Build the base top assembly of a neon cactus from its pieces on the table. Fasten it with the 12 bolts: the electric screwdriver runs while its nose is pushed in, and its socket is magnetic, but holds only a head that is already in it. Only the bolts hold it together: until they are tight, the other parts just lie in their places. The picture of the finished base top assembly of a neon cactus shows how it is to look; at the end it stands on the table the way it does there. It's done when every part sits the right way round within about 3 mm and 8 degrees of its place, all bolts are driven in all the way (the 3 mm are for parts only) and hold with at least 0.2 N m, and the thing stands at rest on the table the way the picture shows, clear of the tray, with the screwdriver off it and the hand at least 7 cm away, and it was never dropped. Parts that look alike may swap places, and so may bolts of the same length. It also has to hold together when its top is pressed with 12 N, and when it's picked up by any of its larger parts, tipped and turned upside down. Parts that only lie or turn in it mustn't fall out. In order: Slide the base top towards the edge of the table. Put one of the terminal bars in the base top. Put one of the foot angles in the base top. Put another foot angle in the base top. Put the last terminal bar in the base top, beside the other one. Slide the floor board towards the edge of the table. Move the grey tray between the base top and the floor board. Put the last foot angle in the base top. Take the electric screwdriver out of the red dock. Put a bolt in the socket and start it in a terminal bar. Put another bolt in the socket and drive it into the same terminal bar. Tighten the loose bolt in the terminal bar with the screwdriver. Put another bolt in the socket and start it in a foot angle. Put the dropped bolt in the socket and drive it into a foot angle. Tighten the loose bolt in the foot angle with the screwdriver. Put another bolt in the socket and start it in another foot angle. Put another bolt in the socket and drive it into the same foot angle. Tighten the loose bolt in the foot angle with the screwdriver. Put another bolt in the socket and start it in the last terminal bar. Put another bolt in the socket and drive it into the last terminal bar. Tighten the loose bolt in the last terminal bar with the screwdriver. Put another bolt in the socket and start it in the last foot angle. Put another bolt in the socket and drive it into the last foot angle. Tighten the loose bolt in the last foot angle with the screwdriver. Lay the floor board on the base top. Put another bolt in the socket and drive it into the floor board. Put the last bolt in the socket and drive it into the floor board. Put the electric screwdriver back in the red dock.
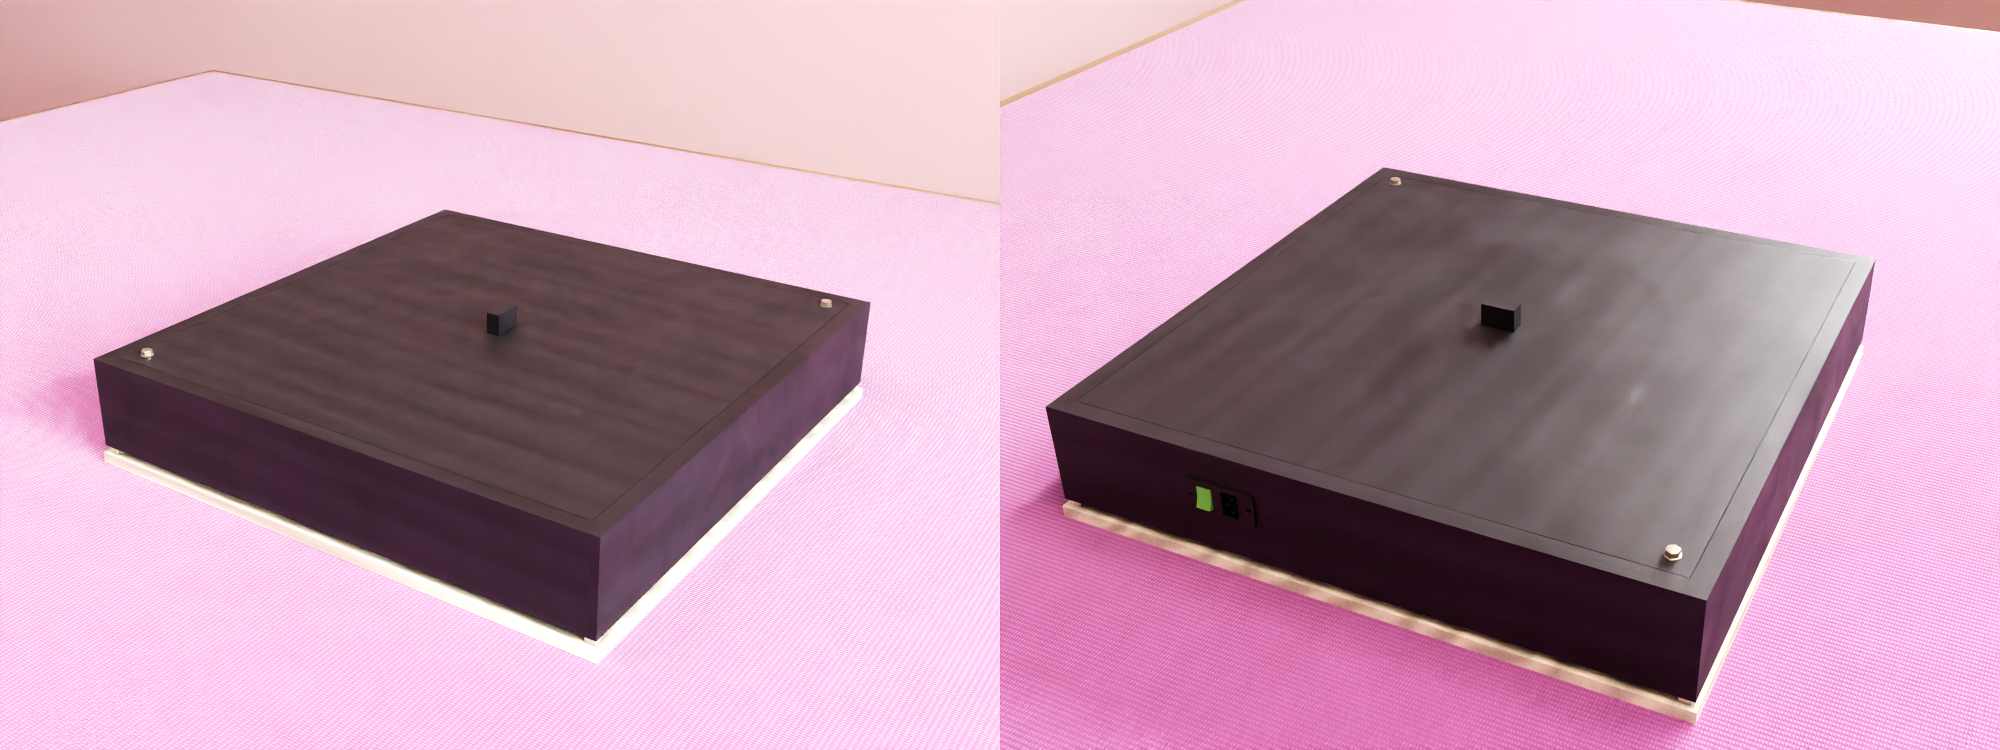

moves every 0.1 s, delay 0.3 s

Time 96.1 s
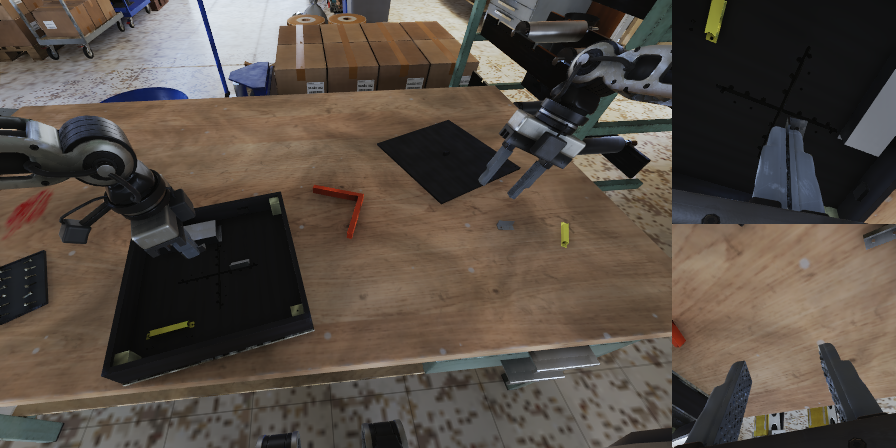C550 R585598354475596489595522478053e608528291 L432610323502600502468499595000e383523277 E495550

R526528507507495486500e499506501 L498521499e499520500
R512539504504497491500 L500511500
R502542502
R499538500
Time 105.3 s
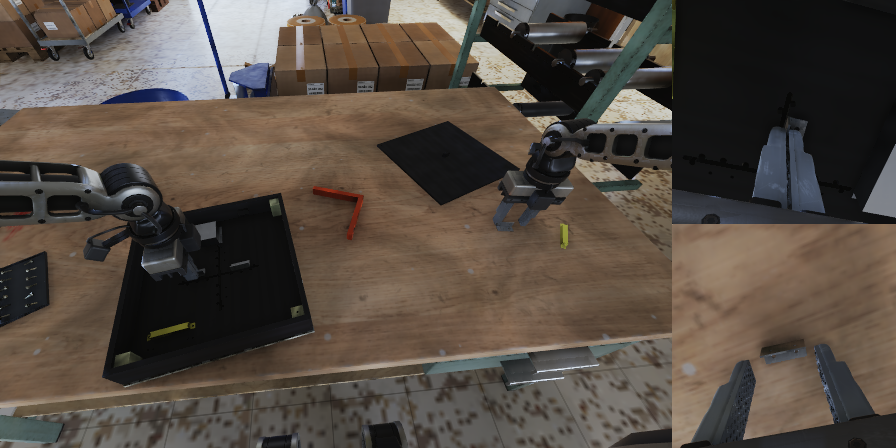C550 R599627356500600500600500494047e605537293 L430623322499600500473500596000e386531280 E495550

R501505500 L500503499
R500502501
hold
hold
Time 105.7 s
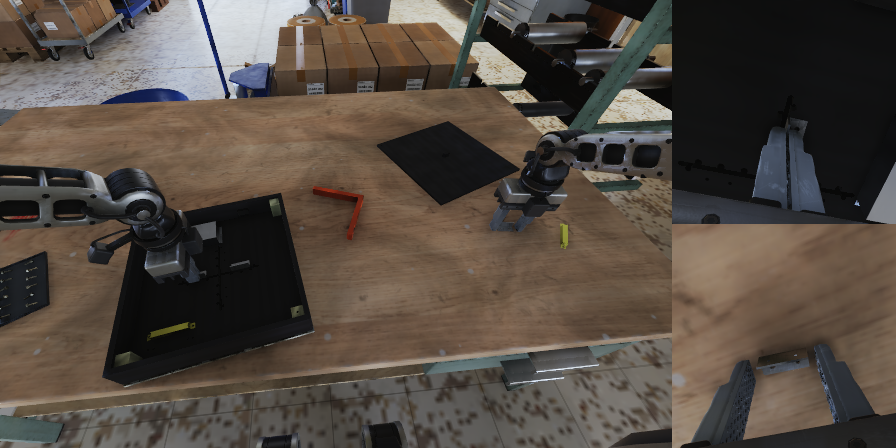C550 R599631356500600500600500494047e604539294 L430624323499600500473500596000e386531281 E495550

R500500500500500500472
hold
hold
hold
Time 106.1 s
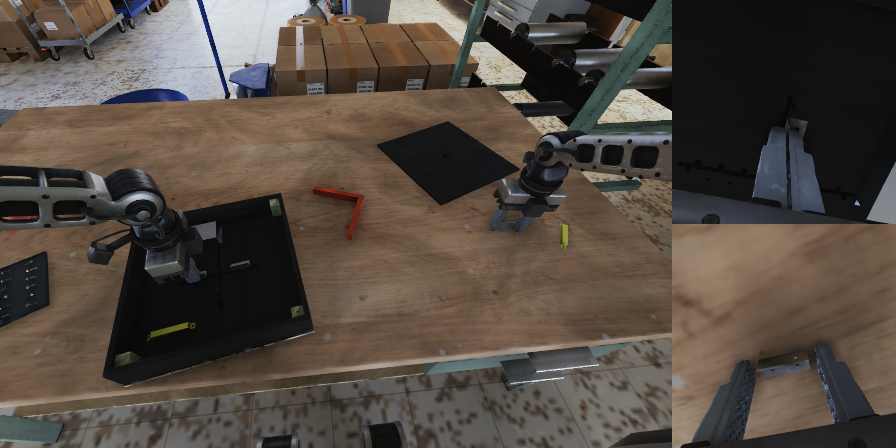C550 R599631356500600500600500494035e604539294 L430624323499600500473499596000e386531281 E495550

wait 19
L500501500
hold
L500500500499500500514
L500500500499500500510
hold
hold
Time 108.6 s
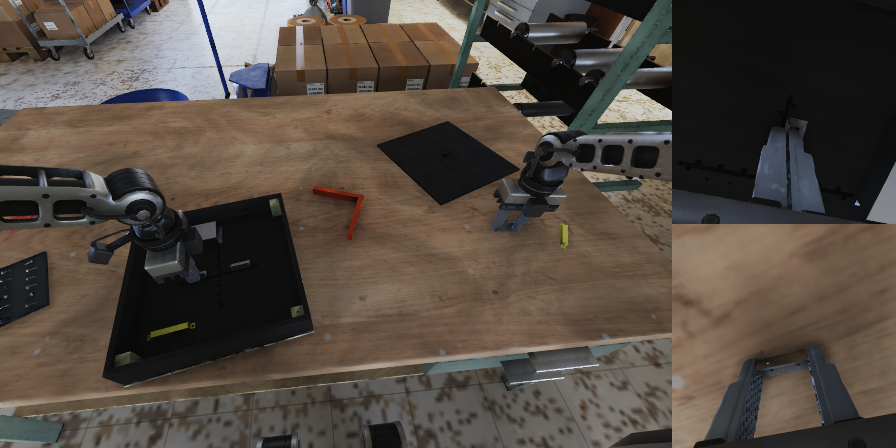C550 R599631356500600500600500494035e604539294 L430624322499600500473500596005e386531281 E495550

hold
R497497499 L500497499
R493492498 L500493499
R484487494 L501485500
R474484488 L501477501
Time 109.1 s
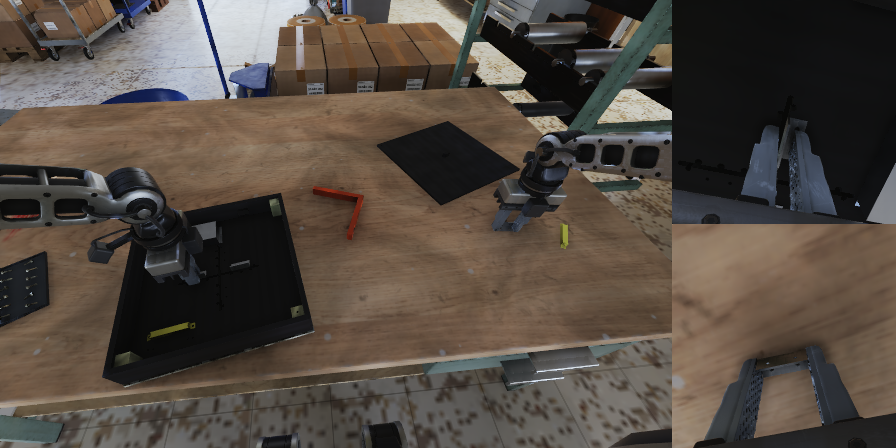C550 R599631356500600500600500494035e604539294 L430624322499600499473501596010e386531281 E495550

R466483483e506482495 L500467500
R462484481 L499460500e493482490
R458485482500500500500 L498455499
R458487481 L494455498500500500500
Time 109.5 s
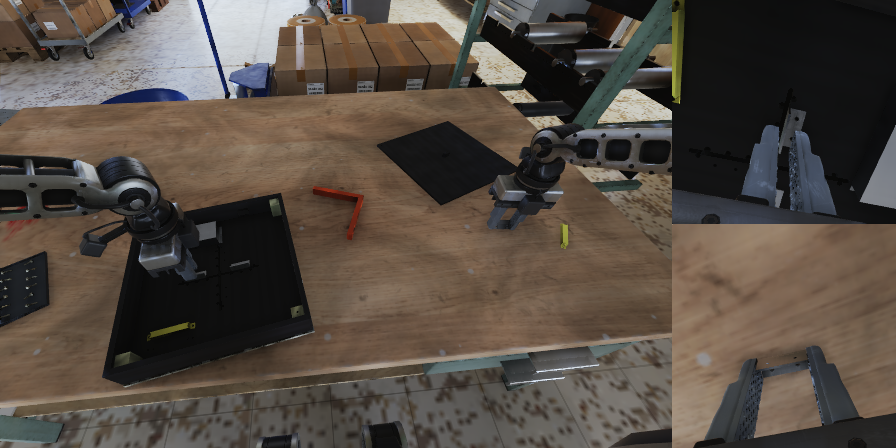C550 R590625353500600500600500494035e607533292 L430617322499600499473500596010e384527278 E495550

R457483483 L487455497
R456485482 L480460493
R456485483 L474463492
R457486483 L472464492
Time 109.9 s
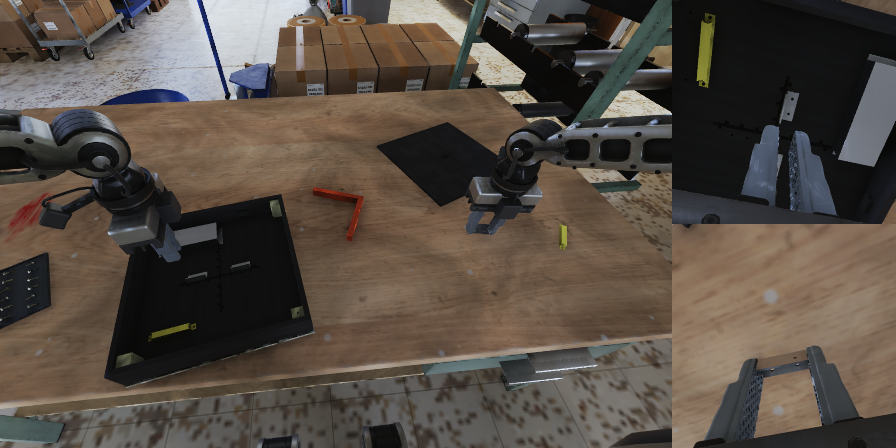C550 R570619344500600500600500494035e607530292 L427596322499600500473500596010e380521272 E495550

R457486483 L471465492
R456486483 L471466492
R457485482 L476472493
R459485481 L484480495
